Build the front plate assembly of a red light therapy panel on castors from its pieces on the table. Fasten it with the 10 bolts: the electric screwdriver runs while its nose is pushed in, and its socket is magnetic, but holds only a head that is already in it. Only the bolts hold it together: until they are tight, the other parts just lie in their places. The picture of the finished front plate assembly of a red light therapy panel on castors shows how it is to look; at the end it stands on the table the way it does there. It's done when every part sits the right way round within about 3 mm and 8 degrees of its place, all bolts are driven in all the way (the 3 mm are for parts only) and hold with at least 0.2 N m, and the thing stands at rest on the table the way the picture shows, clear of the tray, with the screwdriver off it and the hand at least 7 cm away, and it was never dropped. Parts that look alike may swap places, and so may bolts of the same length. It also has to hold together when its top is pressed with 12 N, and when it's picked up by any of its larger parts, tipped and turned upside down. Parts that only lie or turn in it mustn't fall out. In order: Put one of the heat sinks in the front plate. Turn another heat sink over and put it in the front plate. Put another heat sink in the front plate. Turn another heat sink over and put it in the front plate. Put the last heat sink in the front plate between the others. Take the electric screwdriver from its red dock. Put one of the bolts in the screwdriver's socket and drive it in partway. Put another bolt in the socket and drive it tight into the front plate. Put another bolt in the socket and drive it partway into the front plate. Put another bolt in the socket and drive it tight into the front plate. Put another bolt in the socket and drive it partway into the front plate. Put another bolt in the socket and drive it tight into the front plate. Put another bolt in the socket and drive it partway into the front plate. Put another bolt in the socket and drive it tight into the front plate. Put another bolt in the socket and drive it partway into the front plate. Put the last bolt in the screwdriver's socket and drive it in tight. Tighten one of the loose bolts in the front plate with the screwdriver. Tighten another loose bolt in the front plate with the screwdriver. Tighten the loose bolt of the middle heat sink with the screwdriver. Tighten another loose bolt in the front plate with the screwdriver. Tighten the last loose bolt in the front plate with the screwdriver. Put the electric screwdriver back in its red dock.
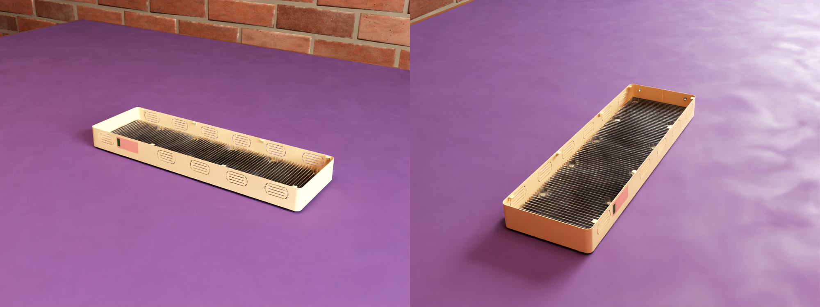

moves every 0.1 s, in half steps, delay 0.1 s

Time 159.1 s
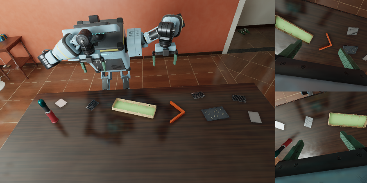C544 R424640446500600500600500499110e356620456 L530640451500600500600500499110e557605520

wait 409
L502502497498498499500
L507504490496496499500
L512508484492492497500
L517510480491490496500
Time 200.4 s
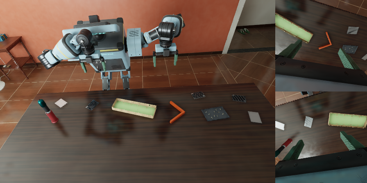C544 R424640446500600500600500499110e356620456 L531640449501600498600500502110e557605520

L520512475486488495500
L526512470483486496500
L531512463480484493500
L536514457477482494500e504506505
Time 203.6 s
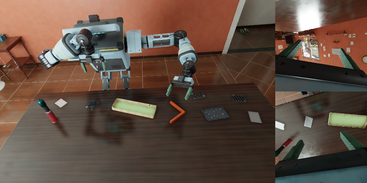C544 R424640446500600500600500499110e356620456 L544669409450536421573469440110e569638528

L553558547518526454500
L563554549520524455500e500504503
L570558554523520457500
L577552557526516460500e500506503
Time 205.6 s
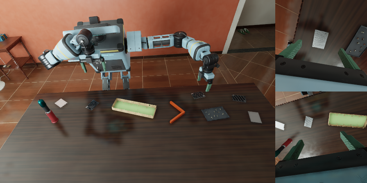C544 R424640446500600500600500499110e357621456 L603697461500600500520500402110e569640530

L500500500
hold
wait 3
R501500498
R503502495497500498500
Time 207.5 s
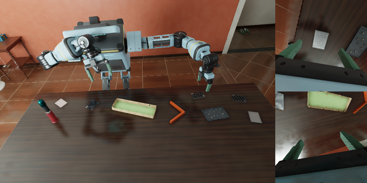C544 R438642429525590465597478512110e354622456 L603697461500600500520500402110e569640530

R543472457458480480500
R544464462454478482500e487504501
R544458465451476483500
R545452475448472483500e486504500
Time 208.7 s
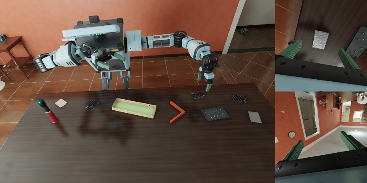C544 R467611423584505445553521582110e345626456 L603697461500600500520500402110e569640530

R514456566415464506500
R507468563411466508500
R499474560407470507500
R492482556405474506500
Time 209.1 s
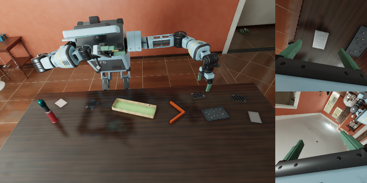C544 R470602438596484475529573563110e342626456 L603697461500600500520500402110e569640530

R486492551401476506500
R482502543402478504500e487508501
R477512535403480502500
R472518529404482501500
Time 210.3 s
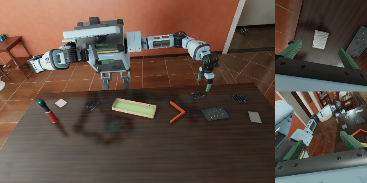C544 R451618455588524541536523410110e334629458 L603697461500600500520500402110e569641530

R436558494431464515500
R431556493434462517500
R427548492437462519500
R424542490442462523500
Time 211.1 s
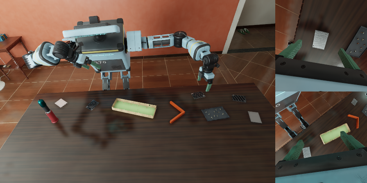C544 R420639452549582530582468453110e326622463 L603697461500600500520500402110e569640530

R428506488468472529500
R431504490473474528500
R438500491477478525500
R447496492479482522500
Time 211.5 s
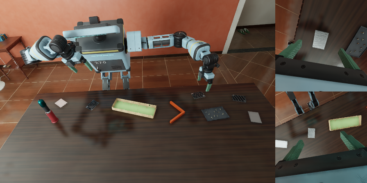C544 R404641449525595516595478480110e323617466 L603697461500600500520500402110e569640530

R451494493482484522500e490478515
R457492494486486520500
R465492497488490516500
R472494498491492513500
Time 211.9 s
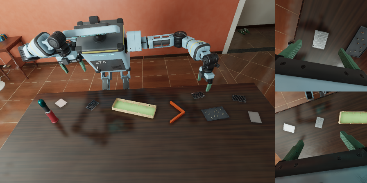C544 R393639448508600505600492494110e321613469 L603697461500600500520500402110e569640530

R480496498494494508500
R487498498497496505500
R496498499
hold
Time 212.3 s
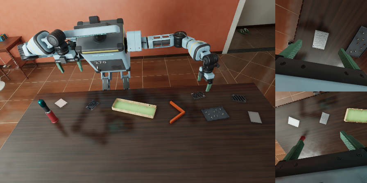C544 R388638447501600500600499499110e320613470 L603697461500600500520500402110e569640530

hold
R500500500
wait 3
R500502500 L500506500500500500466
R501508498 L500516500
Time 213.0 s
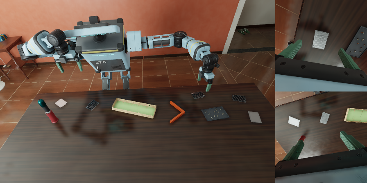C544 R388638447501600500600499500110e320612470 L603697461500600500520500402110e569640530

R501516498 L500532500
R498524499502500501500 L500546500
R498530499 L502552501
R500532500 L503554500
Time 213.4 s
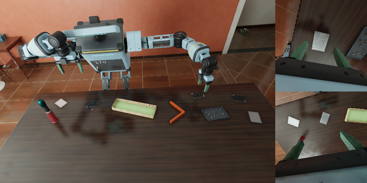C544 R388641447501600500600499500110e319614470 L603704461500600500520500402076e569641530

R502528501 L501546498
R500520500 L500532500
R500512500 L500518500
L500508500
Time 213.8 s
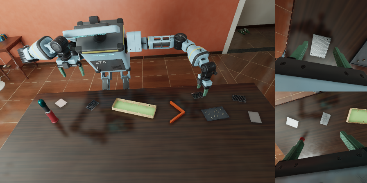C544 R388648447500600501600500500110e318617469 L603713461500600500520500402076e569644528

hold
hold
hold
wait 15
L500500500502500501492
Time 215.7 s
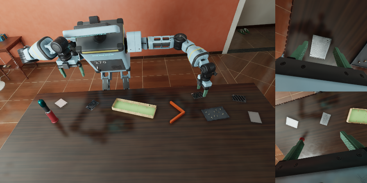C544 R388648447501600501600499500110e318618469 L603714461500600500520500402076e569644528

L496502499
L488506499
L483510500
L478514497
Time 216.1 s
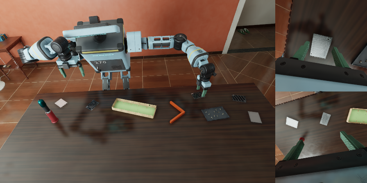C544 R388648447501600501600499500110e318618469 L602715461500600501520501402068e569644528

L481516496
L490518497
L497516498
L498514499
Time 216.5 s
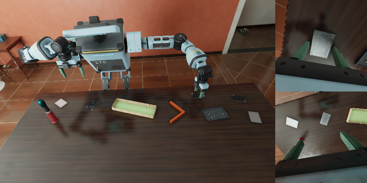C544 R388648447501600501600499500110e318618469 L598719460500600501520501402068e569644528

hold
L500502500
L500500500500498500477
hold
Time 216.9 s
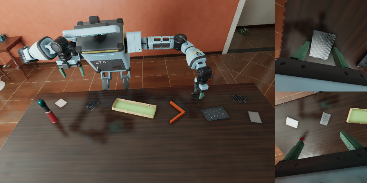C544 R388648447501600501600499500110e318618469 L598720460500600501520501402068e569645528

hold
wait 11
L500496500
L500490500
L500480500
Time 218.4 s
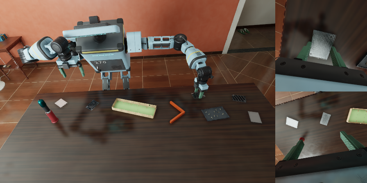C544 R388648447501600501600499500110e318618469 L598720460500600501521501402056e569645528

L497470500500502500500
L488462499500506500500
L476462495500510500500
L456468493500518500500
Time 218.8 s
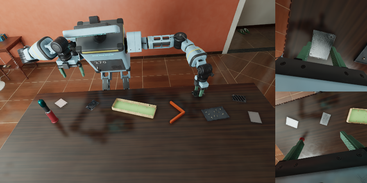C544 R388648447501600501600499500110e318618469 L597714460500600501519501402056e569642529

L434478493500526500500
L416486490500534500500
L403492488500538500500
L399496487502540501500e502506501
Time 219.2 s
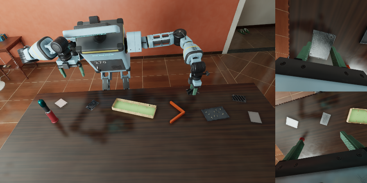C544 R388648447500600501600500500110e318618469 L584709458501600500500500400056e568636532

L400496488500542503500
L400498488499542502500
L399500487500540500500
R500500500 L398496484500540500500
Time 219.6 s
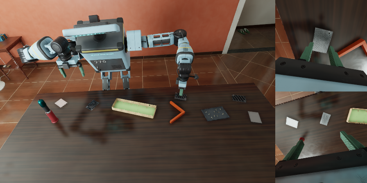C544 R388648447500600501600500500110e318617469 L562708456500600500469500405045e569638531

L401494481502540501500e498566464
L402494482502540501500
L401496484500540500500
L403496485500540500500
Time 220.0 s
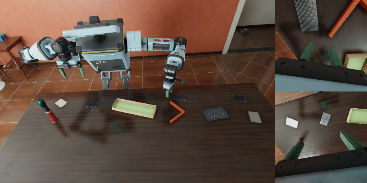C544 R388648447500600501600500500110e318618469 L539707452501600501441501419045e568651523

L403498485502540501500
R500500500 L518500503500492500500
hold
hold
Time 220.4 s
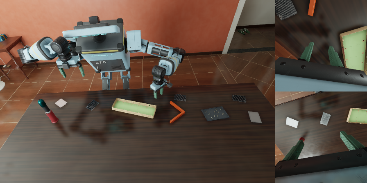C544 R388648447501600501600499499110e318618469 L527706450501600501428501430045e566661516

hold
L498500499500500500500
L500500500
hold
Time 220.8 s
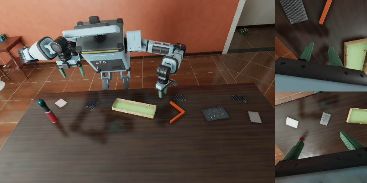C544 R388648447501600501600499500110e318618469 L530706451501600500432501427045e567658518

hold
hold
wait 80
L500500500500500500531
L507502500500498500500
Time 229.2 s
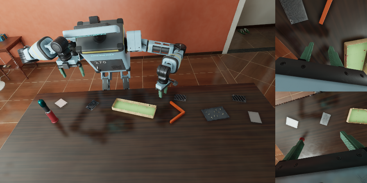C544 R388648447501600501600499500110e318618469 L531706451501600500432501427045e567658518

L519502501500494500500
L538502505500486500500
L556502508500478500500
L572500509499472502500
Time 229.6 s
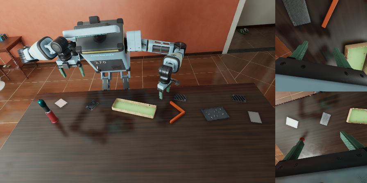C544 R388648447501600501600499500110e318618469 L535707451501600500436501423076e568655521

L584502510499468502500
L589502509499468502500
L589502506500468500500
L577508505500472500500
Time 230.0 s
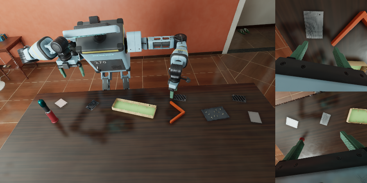C544 R388648447501600501600499500110e318618469 L553707453500600500455500411076e569643528

L559518507500480500500
L538524505500486500500
L520528502
L507526500498498499500
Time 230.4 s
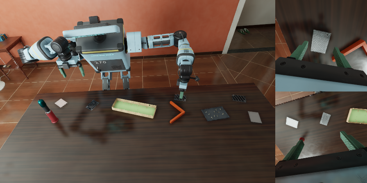C544 R388648447501600501600499500110e318618469 L566710455499600500471500404076e569639530

L502518501
L500508500500500500500
hold
L498502499
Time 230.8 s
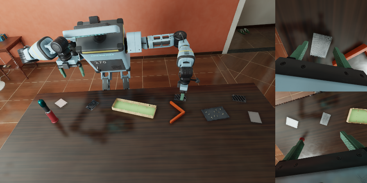C544 R388648447501600501600499500110e318618469 L567715455500600500472499404076e569640530

hold
hold
hold
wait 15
L499500502500500500492
